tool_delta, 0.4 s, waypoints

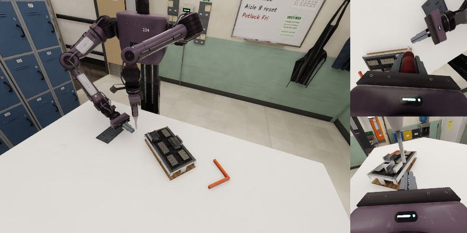R -198 650 684, 81 19 -56, -58 6 -81, 2. L -167 504 671, 0 100 0, -34 0 94, 33. Base. Camera 753, 5 61 79, 100 -9 0

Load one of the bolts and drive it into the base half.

R505499519500503494498 L500500499500500500490 B500500500
